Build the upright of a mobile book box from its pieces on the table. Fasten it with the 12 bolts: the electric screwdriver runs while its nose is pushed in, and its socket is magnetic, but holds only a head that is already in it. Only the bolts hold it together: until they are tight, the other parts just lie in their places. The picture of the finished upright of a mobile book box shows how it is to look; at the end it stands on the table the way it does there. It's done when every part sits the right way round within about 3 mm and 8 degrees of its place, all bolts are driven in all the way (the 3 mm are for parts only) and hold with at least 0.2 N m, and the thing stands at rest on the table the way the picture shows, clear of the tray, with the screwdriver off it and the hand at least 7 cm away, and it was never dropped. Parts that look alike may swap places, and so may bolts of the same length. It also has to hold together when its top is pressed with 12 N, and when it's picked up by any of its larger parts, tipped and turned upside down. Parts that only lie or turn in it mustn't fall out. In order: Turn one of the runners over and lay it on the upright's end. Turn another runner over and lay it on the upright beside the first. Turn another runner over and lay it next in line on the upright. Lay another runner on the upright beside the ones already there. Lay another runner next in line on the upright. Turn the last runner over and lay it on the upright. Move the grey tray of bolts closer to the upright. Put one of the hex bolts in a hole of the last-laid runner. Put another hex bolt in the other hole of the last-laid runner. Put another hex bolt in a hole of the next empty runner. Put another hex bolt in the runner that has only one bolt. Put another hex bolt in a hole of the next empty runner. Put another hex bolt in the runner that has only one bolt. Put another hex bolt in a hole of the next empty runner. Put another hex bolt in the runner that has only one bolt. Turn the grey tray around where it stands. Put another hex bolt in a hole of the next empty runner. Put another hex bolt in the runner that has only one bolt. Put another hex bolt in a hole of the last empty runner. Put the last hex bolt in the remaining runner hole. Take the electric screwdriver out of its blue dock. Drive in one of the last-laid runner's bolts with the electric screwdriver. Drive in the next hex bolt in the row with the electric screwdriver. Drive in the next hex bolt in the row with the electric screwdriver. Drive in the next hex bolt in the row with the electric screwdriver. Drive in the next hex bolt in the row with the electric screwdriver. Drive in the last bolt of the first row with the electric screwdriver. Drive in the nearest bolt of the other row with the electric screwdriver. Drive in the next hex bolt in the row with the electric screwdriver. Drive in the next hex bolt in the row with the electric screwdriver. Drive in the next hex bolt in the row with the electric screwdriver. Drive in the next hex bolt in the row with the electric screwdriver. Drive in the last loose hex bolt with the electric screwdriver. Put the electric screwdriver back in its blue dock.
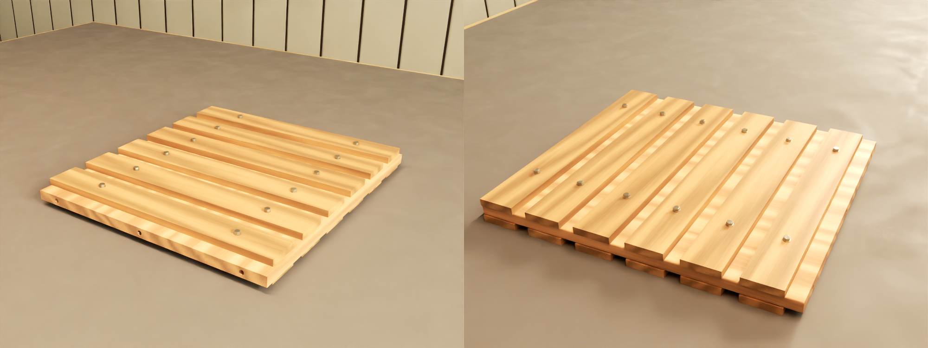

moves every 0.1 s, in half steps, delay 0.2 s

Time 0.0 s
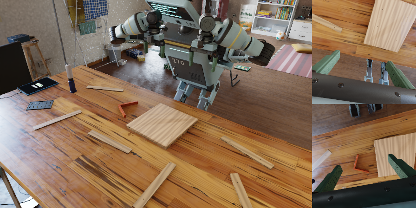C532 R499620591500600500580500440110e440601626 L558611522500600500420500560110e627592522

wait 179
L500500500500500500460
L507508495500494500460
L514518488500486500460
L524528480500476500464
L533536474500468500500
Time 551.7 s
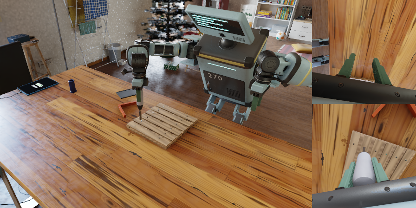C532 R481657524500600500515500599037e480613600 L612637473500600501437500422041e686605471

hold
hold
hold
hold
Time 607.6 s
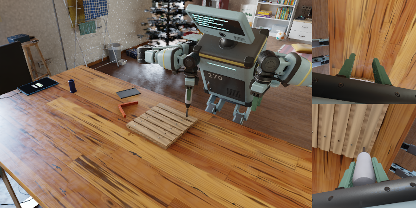C532 R548662537500600500515500599037e486617584 L612637473500600501437500422041e686605471

R473470469
R465482457
R467492459
R477500471
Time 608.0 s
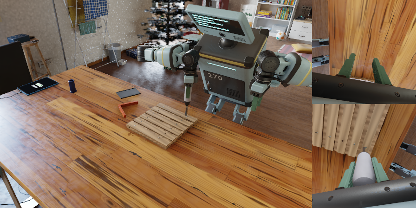C532 R544657533501600500515500599037e487615583 L612637473500600501437500422041e686605471

R487506483
R495506493
hold
hold
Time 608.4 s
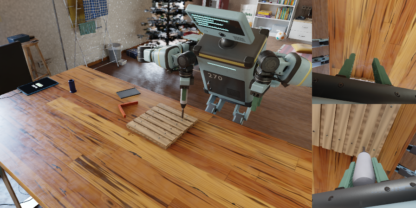C532 R539657527501600500514500599037e487616583 L612637473500600501437500422041e686605471

R500498500
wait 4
R500502500
R500506500
R500506502
R500504502
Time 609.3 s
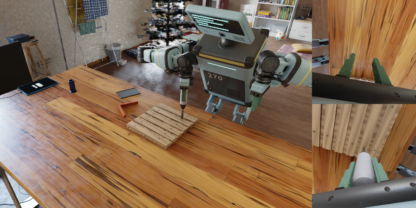C532 R539658527501600500515500599037e487616583 L612637473500600501437500422041e686605471

R500504500
R500504500
R500498500
hold
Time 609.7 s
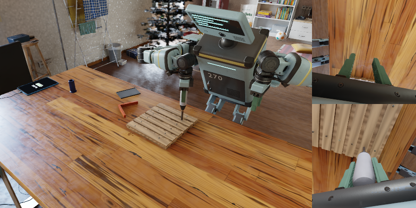C532 R539659527501600500515500599037e487617583 L612637473500600501437500422041e686605471

hold
hold
hold
hold
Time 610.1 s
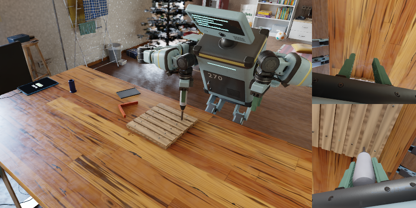C532 R539659527501600500515500599037e487617583 L612637473500600501437500422041e686605471

hold
R502502500
R502508500
R500510500
R500510500
hold
R500510502
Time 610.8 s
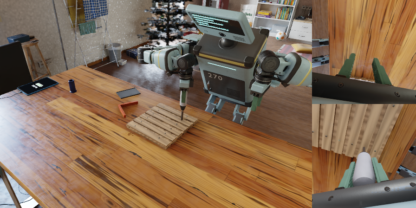C532 R539660527500600499515500599037e487617583 L612637473500600501437500422041e686605471

R500508500
R500510500
hold
R500510502
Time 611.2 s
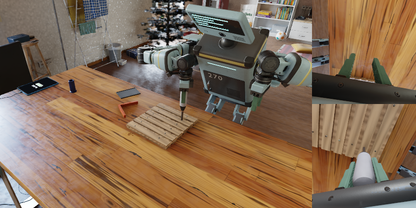C532 R539661527501600500515500599037e487618583 L612637473500600501437500422041e686605471

R500510502
R502510500
R502510500
R500512500
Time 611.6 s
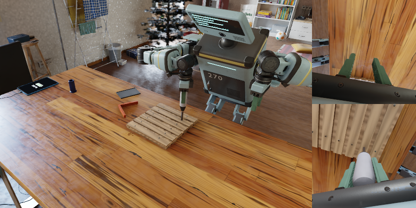C532 R539661527500600500515500599037e487618583 L612637473500600501437500422041e686605471

hold
hold
hold
R500512502
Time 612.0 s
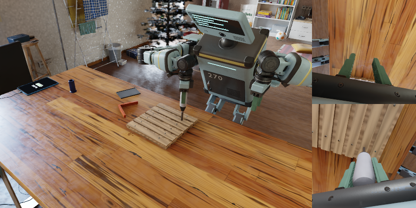C532 R539661527500600500514500599037e487618583 L612637473500600501437500422041e686605471

hold
R500512500
R500512500
hold
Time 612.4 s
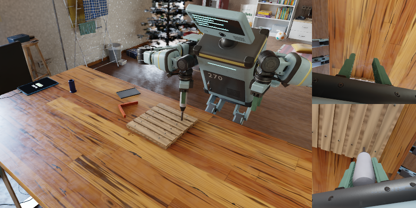C532 R539661527500600500515500599037e487618583 L612637473500600501437500422041e686605471

hold
R500512502
hold
R500512500
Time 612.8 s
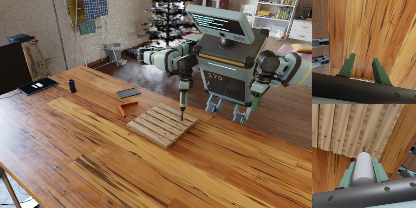C532 R539662527500600500514500599037e487618583 L612637473500600501437500422041e686605471

R500512500
hold
hold
R500514502
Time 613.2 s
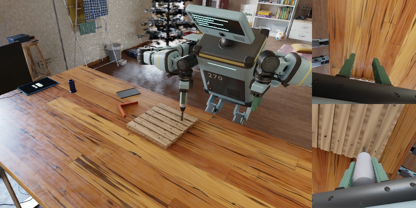C532 R539662527500600500515500599037e487618583 L612637473500600501437500422041e686605471

hold
R500512500
hold
hold
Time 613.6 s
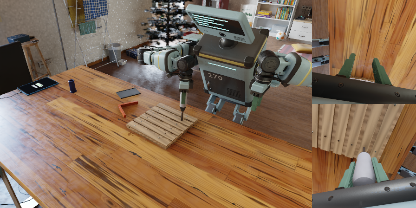C532 R539662527500600500515500599037e487618583 L612637473500600501437500422041e686605471

R500512502
hold
hold
R500512500
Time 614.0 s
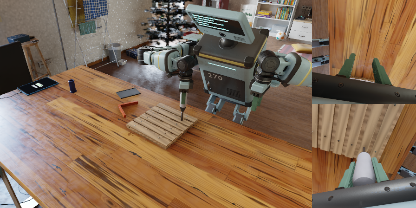C532 R539662527500600499514500599037e487618583 L612637473500600501437500422041e686605471

hold
hold
R500512502
hold
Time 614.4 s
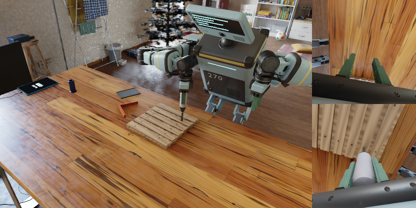C532 R539662527500600500514500599037e487618583 L612637473500600501437500422041e686605471

hold
hold
hold
hold
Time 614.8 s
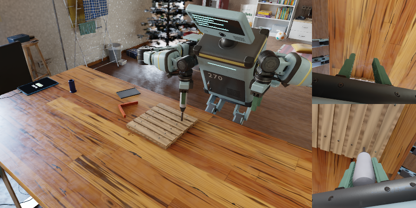C532 R539662527500600499514500599037e487618583 L612637473500600501437500422041e686605471

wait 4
R500496500
R498474498
R485470483
R470472464
R465484457
R471492462
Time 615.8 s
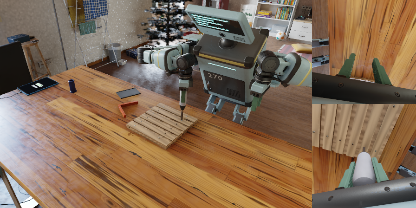C532 R536657523501600500514499599037e488616582 L612637473500600501437500422041e686605471

R480500474
R490506486
R497506495
hold
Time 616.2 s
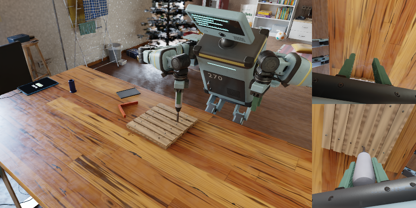C532 R532657517501600500514500599037e489616580 L612637473500600501437500422041e686605471

hold
R500498500
hold
hold
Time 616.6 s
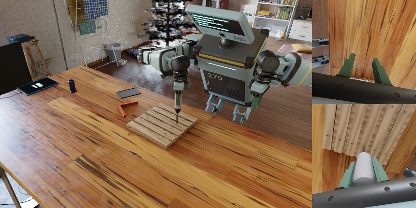C532 R531658517501600500515500599037e489617580 L612637473500600501437500422041e686605471

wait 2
R500500500
R500504502
R500506502
R500504500
R500504500
R500504500
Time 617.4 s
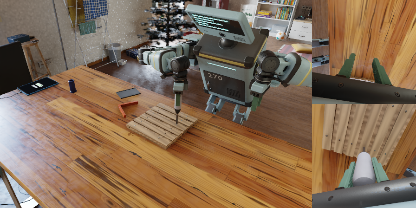C532 R531659517501600500515500599037e488617580 L612637473500600501437500422041e686605471

R500498500
hold
hold
hold
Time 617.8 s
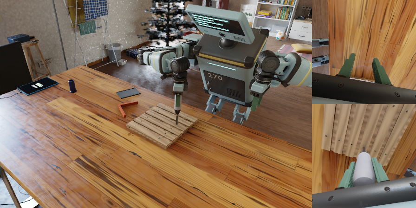C532 R531659517501600500515500599037e488618580 L612637473500600501437500422041e686605471

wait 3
R500500500
R500506500
R500512502
R502514500
R500514500
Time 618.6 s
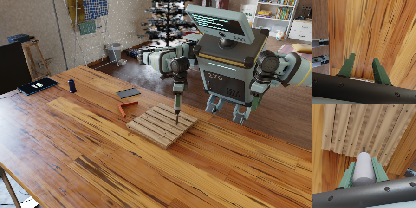C532 R531660517501600500514500599037e488618580 L612637473500600501437500422041e686605471

hold
hold
R500510500
R500512500
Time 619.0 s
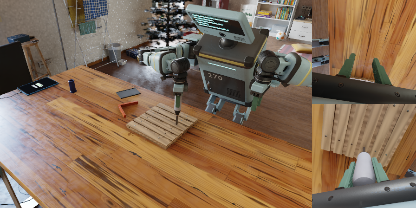C532 R531661517500600500515500599037e488618580 L612637473500600501437500422041e686605471

hold
R500512500
hold
R500514500
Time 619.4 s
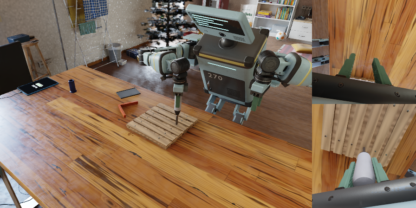C532 R531661517500600500515500599037e488618580 L612637473500600501437500422041e686605471

hold
hold
hold
hold
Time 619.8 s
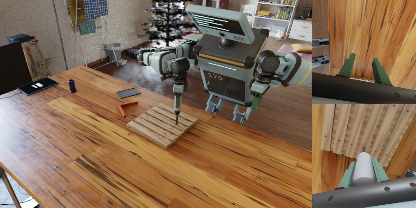C532 R531661517500600500514500599037e488619580 L612637473500600501437500422041e686605471

hold
hold
hold
R500512500
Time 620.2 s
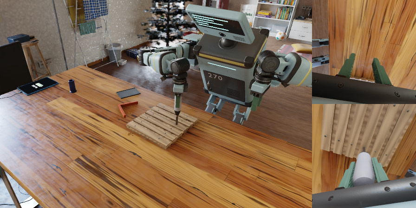C532 R531661517500600500514500599037e488619580 L612637473500600501437500422041e686605471

hold
R500514500
hold
hold
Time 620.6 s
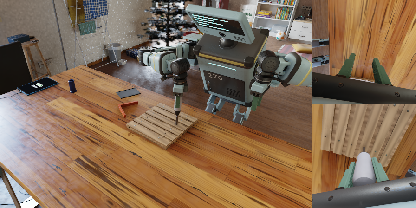C532 R531662517500600500514500599037e488619580 L612637473500600501437500422041e686605471

R500512500
hold
R500512500
hold
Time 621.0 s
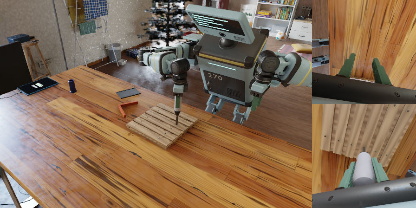C532 R531662517500600500514500599037e488619580 L612637473500600501437500422041e686605471

R500514500
hold
hold
R500512500
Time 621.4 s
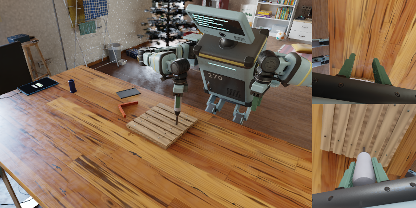C532 R531662517500600500514500599037e488619580 L612637473500600501437500422041e686605471

hold
R500512500
hold
R500512500
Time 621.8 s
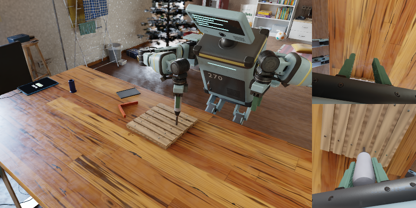C532 R531662517500600500514500599037e488619580 L612637473500600501437500422041e686605471

R500514500
hold
R500512500
hold
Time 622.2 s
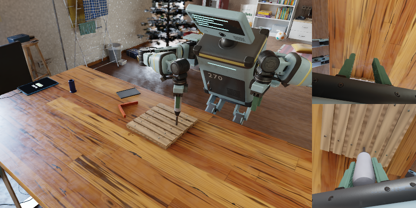C532 R531662517500600500514500599037e488619580 L612637473500600501437500422041e686605471

hold
R500514500
hold
hold
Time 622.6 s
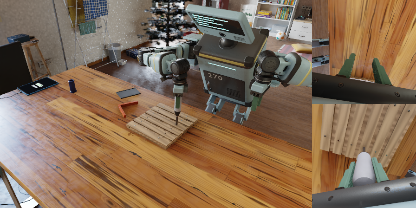C532 R531662517500600500514500599037e488619580 L612637473500600501437500422041e686605471

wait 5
R500506500
R500486500
R494470491
R477470471
R467478459
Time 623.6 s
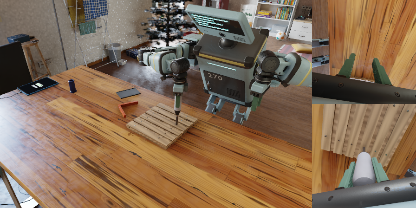C532 R530658515501600500514500599037e489618580 L612637473500600501437500422041e686605471

R465488459
R474496467
R483504481
R494508491
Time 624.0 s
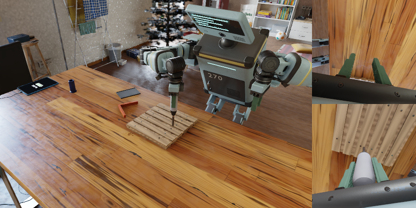C532 R523657507501600500514500599037e491616576 L612637473500600501437500422041e686605471

hold
hold
hold
hold
